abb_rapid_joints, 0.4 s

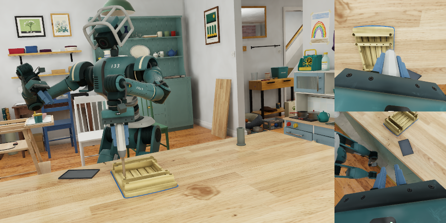R joints 46 52 -20 120 106 -96 135, 375 -173 303, 0 64 -77, 97 17 15, 24. L joints 70 34 -44 53 55 -105 -142, 597 365 181, 0 0 -100, 51 -86 0, 30. Torso joints 386. Base. Camera 1465 946 447, -90 -41 -16, -40 91 -8
T_ROB_R: MoveAbsJ [45.6,52.2,-20.5,120.0,105.5,-96.1,135.4], vmax, fine, tool0;
T_ROB_R: g_MoveTo 23.7;
T_ROB_L: MoveAbsJ [69.8,33.6,-44.1,52.8,55.2,-105.0,-142.0], vmax, fine, tool0;
T_ROB_L: g_MoveTo 30.1;
Set_torso [386.2];
Set_base [0.0,0.0,0.0];

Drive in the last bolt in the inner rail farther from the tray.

T_ROB_R: MoveAbsJ [45.5,52.2,-20.4,120.1,105.5,-96.1,135.3], vmax, fine, tool0;
T_ROB_L: MoveAbsJ [69.1,33.7,-44.0,53.5,55.3,-104.7,-141.5], vmax, fine, tool0;
T_ROB_L: g_MoveTo 0.0;
Set_base [-0.1,0.0,0.0];
